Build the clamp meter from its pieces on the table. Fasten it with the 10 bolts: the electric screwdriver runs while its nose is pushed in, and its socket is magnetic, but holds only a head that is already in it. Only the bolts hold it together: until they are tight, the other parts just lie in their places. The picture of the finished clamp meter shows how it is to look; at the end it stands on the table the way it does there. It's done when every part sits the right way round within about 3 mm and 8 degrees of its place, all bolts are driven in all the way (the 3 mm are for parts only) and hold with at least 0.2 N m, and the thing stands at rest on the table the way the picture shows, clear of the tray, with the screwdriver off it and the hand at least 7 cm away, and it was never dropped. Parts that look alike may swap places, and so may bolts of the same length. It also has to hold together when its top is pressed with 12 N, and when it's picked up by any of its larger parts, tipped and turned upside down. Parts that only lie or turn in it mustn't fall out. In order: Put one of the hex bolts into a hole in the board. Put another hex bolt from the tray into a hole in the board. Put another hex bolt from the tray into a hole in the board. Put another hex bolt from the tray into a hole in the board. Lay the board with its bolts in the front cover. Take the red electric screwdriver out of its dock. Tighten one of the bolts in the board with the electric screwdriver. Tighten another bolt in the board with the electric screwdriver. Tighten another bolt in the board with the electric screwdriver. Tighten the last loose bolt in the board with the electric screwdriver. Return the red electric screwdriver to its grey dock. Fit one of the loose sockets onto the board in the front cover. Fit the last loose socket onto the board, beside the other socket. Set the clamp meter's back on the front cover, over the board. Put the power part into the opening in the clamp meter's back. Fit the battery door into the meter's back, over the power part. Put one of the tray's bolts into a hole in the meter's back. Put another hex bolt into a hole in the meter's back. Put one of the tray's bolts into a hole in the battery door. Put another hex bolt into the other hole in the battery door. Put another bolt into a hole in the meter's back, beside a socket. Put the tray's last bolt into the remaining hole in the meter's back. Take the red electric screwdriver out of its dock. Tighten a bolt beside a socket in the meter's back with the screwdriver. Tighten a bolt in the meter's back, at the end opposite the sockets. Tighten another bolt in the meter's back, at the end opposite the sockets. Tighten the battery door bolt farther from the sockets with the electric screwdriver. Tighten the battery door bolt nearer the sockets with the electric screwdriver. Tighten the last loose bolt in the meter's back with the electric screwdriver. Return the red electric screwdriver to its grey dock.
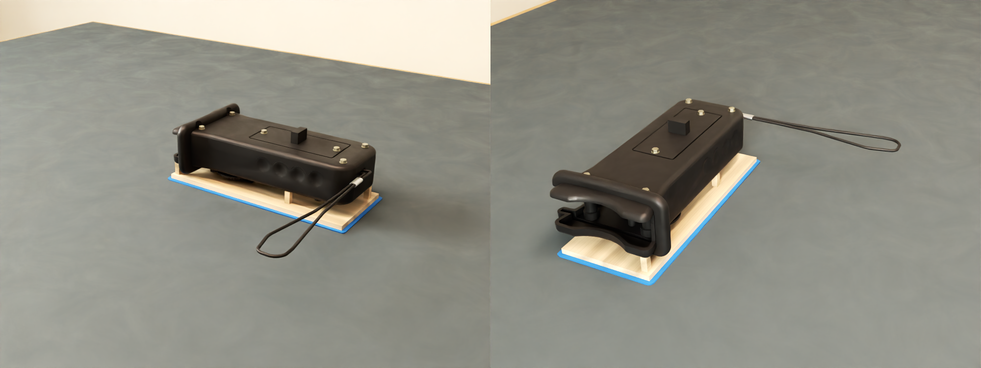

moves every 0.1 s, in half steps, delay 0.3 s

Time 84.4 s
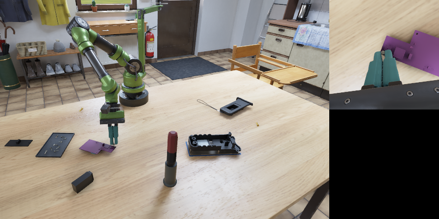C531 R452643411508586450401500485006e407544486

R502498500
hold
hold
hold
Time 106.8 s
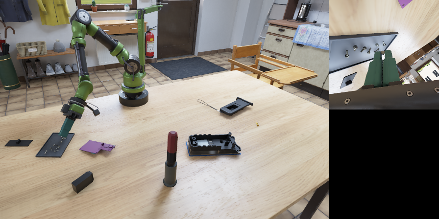C531 R401637414472564428559452435006e405539503

R540496486498538464500
R538498486500538464500
R538498486500538464500
R538498486502538461500
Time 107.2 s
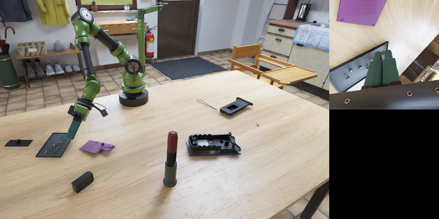C531 R410636410469569435523439424006e410537496

R538498486506538459500
R538498486507536456500
R539498488509534454500e497506492
R537500490513532453500
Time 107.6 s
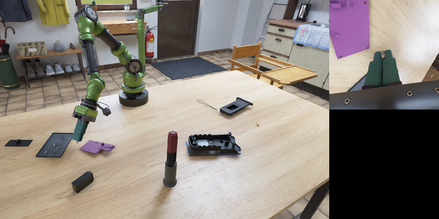C531 R419635406474580446476441423006e418533489

R535500492514528449500
R535500492514524447500
R532500495516520445500
R530502495513516443500
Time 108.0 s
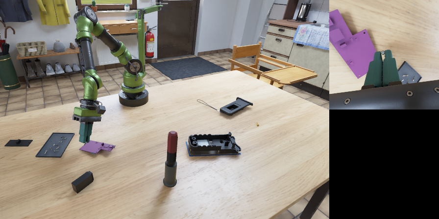C531 R428635404493591459440463429006e413537488

R527510494510514450500
R521518495506510461500e446574504
R510528498503506477500e460562502
R502530500
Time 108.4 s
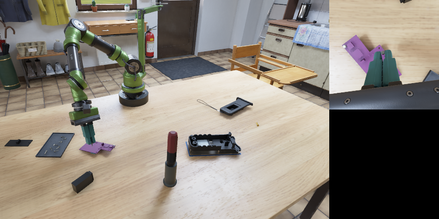C531 R434635402522591466424495435006e402547490

R500518500
hold
hold
hold
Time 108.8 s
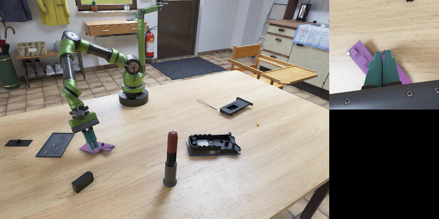C531 R436641402534588467422507438006e394560489

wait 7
R500502500
R502508500
R502510502
R500508502
R500506500
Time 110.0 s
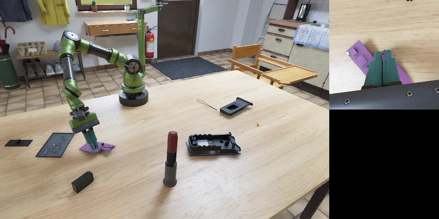C531 R436641402534588467422507438006e394560489

R500504500
R500502500
R502502500
hold
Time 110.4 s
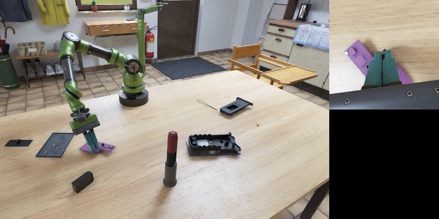C531 R436643402534588467422507438006e394561489

hold
hold
R498502500
hold
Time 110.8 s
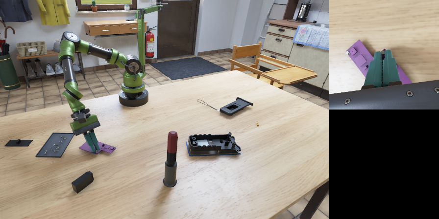C531 R436643402534588467422507438006e394561489

hold
hold
hold
hold
hold
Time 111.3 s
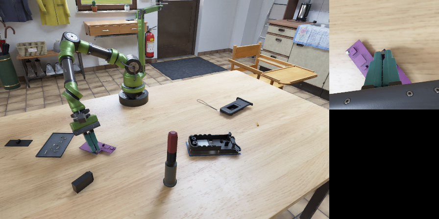C531 R436643402534588467422507438006e394561489

hold
hold
hold
hold
